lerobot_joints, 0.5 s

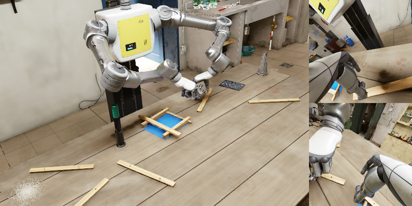R joints 70 32 -99 122 17 -62 108, 486 99 122, -9 25 -96, 92 40 2, 24, tips 15 23 122, 17 78 123, 7 47 80, -11 44 71. L joints 47 65 -65 118 111 -72 -85, 420 226 86, -4 -5 -100, 74 67 -6, 20, tips 15 -25 122, 17 -76 124, 7 -47 80, -11 -43 71. Torso joints 753. Base. Camera 1450 -844 876, -71 50 -50, 61 79 -7
{"right_j1.pos": 69.8, "right_j2.pos": 32.3, "right_j3.pos": -98.9, "right_j4.pos": 121.7, "right_j5.pos": 17.1, "right_j6.pos": -61.6, "right_j7.pos": 108.3, "right_grip.pos": 23, "right_thumb_x.pos": 15.2, "right_thumb_y.pos": 22.9, "right_thumb_z.pos": 121.7, "right_index_x.pos": 17.0, "right_index_y.pos": 78.2, "right_index_z.pos": 123.1, "right_middle_x.pos": 6.8, "right_middle_y.pos": 47.3, "right_middle_z.pos": 80.0, "right_ring_x.pos": -10.6, "right_ring_y.pos": 43.6, "right_ring_z.pos": 71.4, "left_j1.pos": 47.3, "left_j2.pos": 64.7, "left_j3.pos": -64.5, "left_j4.pos": 118.5, "left_j5.pos": 110.7, "left_j6.pos": -72.3, "left_j7.pos": -85.1, "left_grip.pos": 20, "left_thumb_x.pos": 15.5, "left_thumb_y.pos": -24.9, "left_thumb_z.pos": 121.9, "left_index_x.pos": 17.1, "left_index_y.pos": -76.4, "left_index_z.pos": 123.6, "left_middle_x.pos": 6.6, "left_middle_y.pos": -46.7, "left_middle_z.pos": 79.7, "left_ring_x.pos": -10.8, "left_ring_y.pos": -43.3, "left_ring_z.pos": 71.2, "t1.pos": 752.6, "forward.pos": 0.0, "left.pos": 0.0, "turn_left.pos": 0.0}

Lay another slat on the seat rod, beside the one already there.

{"right_j1.pos": 64.8, "right_j2.pos": 20.0, "right_j3.pos": -100.0, "right_j4.pos": 108.9, "right_j5.pos": 11.8, "right_j6.pos": -59.9, "right_j7.pos": 111.0, "right_grip.pos": 22, "right_thumb_x.pos": 15.3, "right_thumb_y.pos": 22.8, "right_thumb_z.pos": 121.7, "right_index_x.pos": 17.0, "right_index_y.pos": 78.2, "right_index_z.pos": 123.1, "right_middle_x.pos": 6.8, "right_middle_y.pos": 47.3, "right_middle_z.pos": 80.4, "right_ring_x.pos": -10.6, "right_ring_y.pos": 43.3, "right_ring_z.pos": 71.4, "left_j1.pos": 45.5, "left_j2.pos": 66.2, "left_j3.pos": -65.8, "left_j4.pos": 113.6, "left_j5.pos": 110.7, "left_j6.pos": -79.5, "left_j7.pos": -99.2, "left_grip.pos": 20, "left_thumb_x.pos": 15.1, "left_thumb_y.pos": -24.7, "left_thumb_z.pos": 121.8, "left_index_x.pos": 17.1, "left_index_y.pos": -76.4, "left_index_z.pos": 123.5, "left_middle_x.pos": 6.6, "left_middle_y.pos": -46.7, "left_middle_z.pos": 79.8, "left_ring_x.pos": -10.8, "left_ring_y.pos": -43.3, "left_ring_z.pos": 71.6, "t1.pos": 751.0, "forward.pos": 0.0, "left.pos": 0.0, "turn_left.pos": 0.0}
